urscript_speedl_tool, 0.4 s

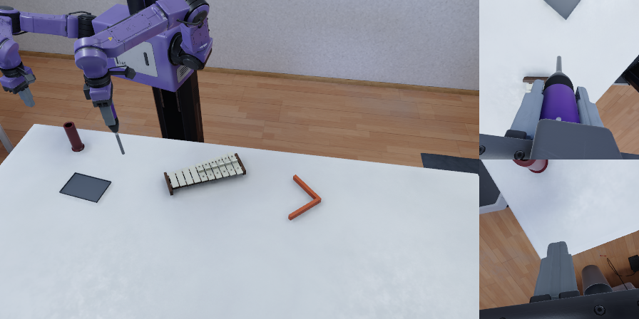R -749 840 1103, 0 100 0, -40 0 -92, 0. L -396 747 909, 0 100 0, -18 0 98, 37. Base. Camera 1040, -1 72 70, 100 1 0

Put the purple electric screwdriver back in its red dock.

speedl(in_tool([-0.061, 0.084, 0.071, 0.00, 0.00, 0.00]), a=5) # right
rq_move(254) # right
speedl(in_tool([0.164, 0.162, -0.018, 0.00, 0.03, 0.41]), a=5) # left
rq_move(182) # left
set_base([0.000, 0.000, 0.000])
